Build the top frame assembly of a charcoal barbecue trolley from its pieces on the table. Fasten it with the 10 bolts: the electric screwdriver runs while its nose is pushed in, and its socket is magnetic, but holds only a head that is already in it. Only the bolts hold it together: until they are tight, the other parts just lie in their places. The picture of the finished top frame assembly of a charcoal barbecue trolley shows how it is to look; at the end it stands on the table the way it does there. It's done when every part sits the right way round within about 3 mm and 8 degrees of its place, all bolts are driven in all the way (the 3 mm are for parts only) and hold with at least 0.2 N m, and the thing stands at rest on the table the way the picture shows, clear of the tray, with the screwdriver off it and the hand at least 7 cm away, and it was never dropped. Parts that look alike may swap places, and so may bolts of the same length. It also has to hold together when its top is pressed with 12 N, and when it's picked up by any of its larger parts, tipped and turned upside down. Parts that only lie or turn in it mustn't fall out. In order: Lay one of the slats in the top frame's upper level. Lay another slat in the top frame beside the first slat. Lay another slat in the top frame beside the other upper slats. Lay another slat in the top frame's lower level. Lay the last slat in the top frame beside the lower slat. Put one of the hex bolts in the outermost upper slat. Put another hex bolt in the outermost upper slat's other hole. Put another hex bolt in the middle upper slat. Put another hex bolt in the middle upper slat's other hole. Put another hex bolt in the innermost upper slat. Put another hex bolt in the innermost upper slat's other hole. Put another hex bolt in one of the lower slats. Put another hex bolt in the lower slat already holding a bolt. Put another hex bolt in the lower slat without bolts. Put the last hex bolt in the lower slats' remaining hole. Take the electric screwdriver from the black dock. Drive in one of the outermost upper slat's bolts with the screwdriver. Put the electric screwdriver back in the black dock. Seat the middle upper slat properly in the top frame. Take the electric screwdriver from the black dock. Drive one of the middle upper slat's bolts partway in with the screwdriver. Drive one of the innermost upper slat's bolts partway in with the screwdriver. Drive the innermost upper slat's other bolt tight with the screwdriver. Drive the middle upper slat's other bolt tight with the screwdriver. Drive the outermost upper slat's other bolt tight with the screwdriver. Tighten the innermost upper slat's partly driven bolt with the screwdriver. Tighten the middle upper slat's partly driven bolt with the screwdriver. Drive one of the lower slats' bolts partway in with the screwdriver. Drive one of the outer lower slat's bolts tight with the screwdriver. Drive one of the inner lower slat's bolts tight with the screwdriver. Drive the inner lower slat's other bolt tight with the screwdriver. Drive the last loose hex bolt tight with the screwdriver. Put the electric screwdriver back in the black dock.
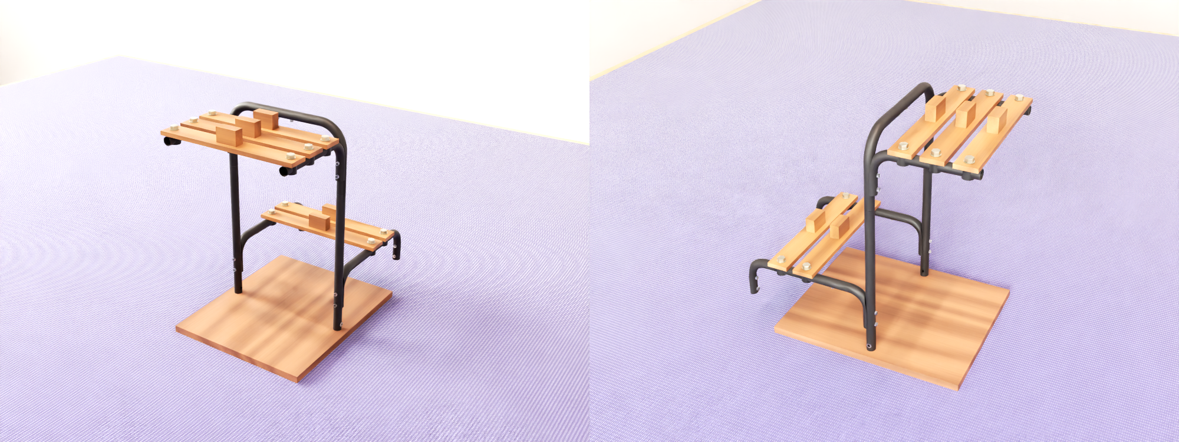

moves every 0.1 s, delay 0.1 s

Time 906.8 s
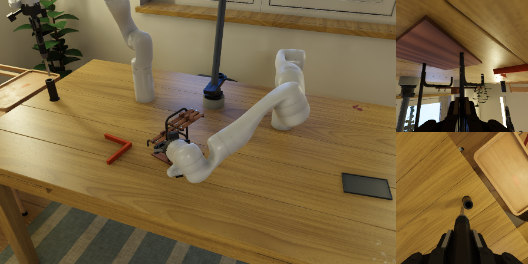C534 R333626615497600496453502588031e407534595 L472680496470541586405497468006e565619461

R535494458500496500500
R535494458500496499500
R535494457500495499500
R534494458500495499500
R535494457500496500500
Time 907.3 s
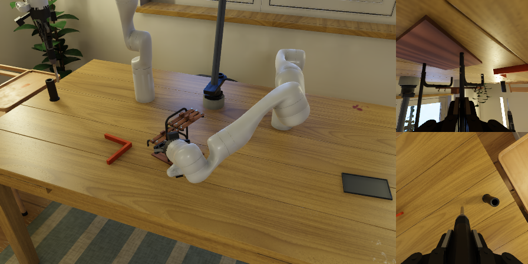C534 R350624595497600497447501585031e427528603 L472680496470541586405497468006e565619461

R535494457500496500500
R536494457499495499500
R536494457499495499500
R536494457500496499500
R535494457500496500500
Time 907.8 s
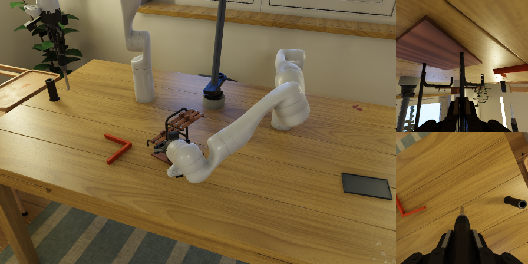C534 R371621570498600496439502579031e435526613 L472680496470541586405497468006e565619461

R536495459500496500500
R537495460500495500500
R539494463500495499500
R543494466500496499500
R545494469499496500500e508500496
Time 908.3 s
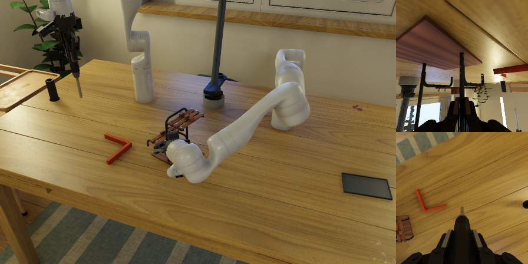C534 R391618548498600497433501574031e437526610 L472680496470541586405497468006e565619461

R547494473500495500500
R548494477500495499500
R551495480500495499500
R552495483499496500500
R553494485499496500500
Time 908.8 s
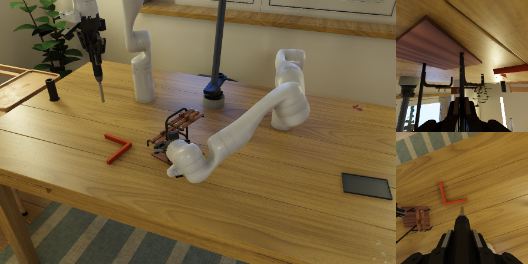C534 R414616535499600496428502569031e441526608 L472680496470541586405497468006e565619461

R554494487500496499500
R554496488501495499500
R553496488500495500500
R553495488500496500500
R553494488500496500500
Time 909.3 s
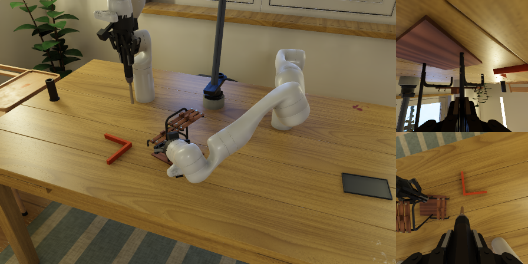C534 R443613528499600496422502563031e445527606 L472680496470541586405497468006e565619461

R553495488500496499500e521505485
R553495488500496499500
R553494489500496500500
R554494489500495500500
R553495488500495500500
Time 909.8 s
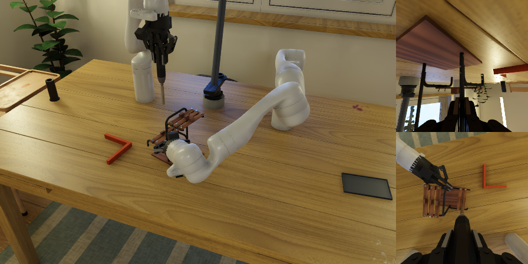C534 R474610521499600496418502557031e456530598 L472680496470541586405497468006e565619461

R550495488500496499500
R546496489500497499500
R537497491500497499500
R526498494
R513498496499499500500
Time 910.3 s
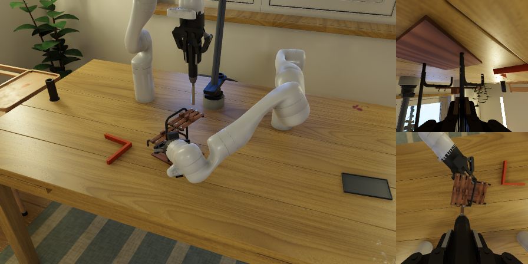C534 R499608516500600496414502551031e468536587 L472680496470541586405497468006e565619461

hold
hold
hold
hold
hold
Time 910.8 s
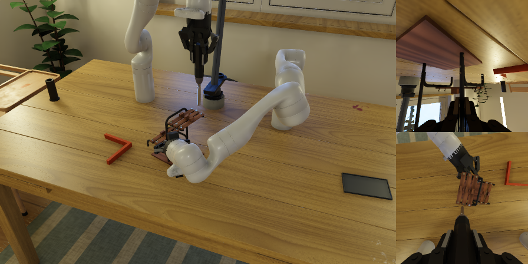C534 R504608515500600495413502549031e470538586 L472680496470541586405497468006e565619461

hold
hold
hold
hold
hold
R500499500
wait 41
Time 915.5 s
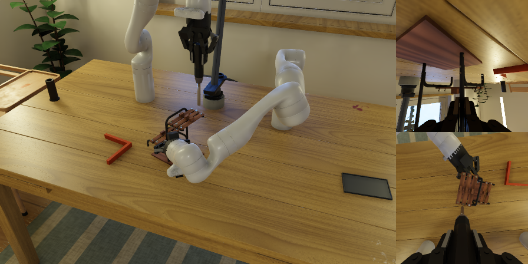C534 R504608515500600495413502549031e470537586 L472680496470541586405497468006e565619461

hold
hold
hold
hold
hold
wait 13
